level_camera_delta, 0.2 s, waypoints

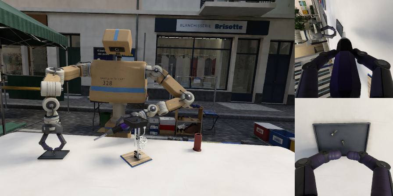R -444 380 682, 1 100 0, 100 -1 1, 9, tips 0 -13 130, 0 12 130. L -155 306 843, -82 37 -43, 35 93 14, 27, tips 0 24 146, 0 -20 145. Base. Camera 409, 1 14 99, 100 -4 0

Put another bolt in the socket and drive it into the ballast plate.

R500500500500499500500t500500500i500500501 L500499500500500500485t500474490i500536480 B500500500
